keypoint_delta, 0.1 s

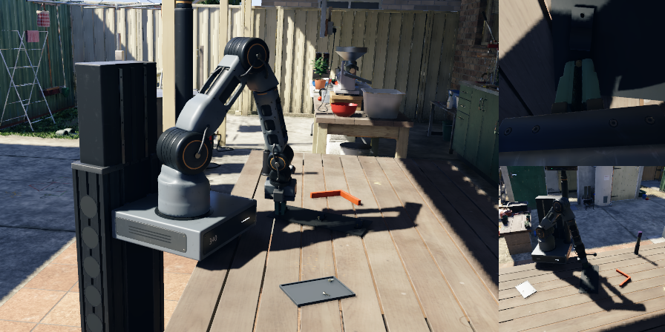R 119 542 1566, 6 96 26, 98 0 -21, 6. Base. Camera 571, 1 25 97, 100 -3 0

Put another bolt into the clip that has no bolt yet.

R500500500506500499494500501 B500500500
